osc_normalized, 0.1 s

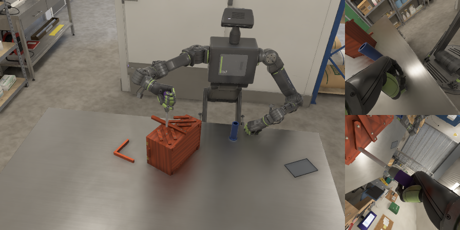R 670 -332 1164, 89 39 -24, -44 88 -19, 0, tips 35 62 103, 20 35 71, 6 35 70, -9 31 65, -21 38 55. L 334 130 756, -11 -3 -99, 9 99 -4, 0, tips 18 -36 106, 19 -59 108, 7 -44 74, -10 -41 66, -21 -39 59. Base. Camera 1958 -255 2090, -80 -4 -60, -7 100 1

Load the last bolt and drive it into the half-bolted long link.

[0.000, 0.000, 0.000, 0.000, 0.000, 0.000, 1.00, 0.000, 0.000, 0.000, 0.000, 0.000, 0.000, -0.009, 0.000, 0.000, 0.000, 0.000, 0.000, 0.000, 0.000, 0.000, 0.000, 0.000, -0.006, 0.000, 0.000, 0.000, 0.99, 0.000, 0.000, 0.000, -0.003, 0.009, -0.007, 0.000, 0.000, 0.000, 0.000, 0.000, 0.000, 0.000, 0.000, 0.000, 0.000, 0.000, 0.000]
